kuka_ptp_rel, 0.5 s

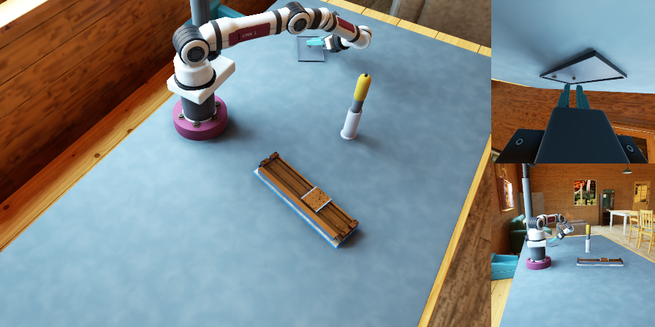R joints -55 83 41 24 100 23, 124 521 33, -79 29 -54, -34 -94 0, 12. Camera 606 -670 946, -33 51 -80, 84 55 0

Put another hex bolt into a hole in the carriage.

PTP_REL {A1 0.12, A2 0.93, A3 -1.15, A4 0.07, A5 0.52, A6 0.01}
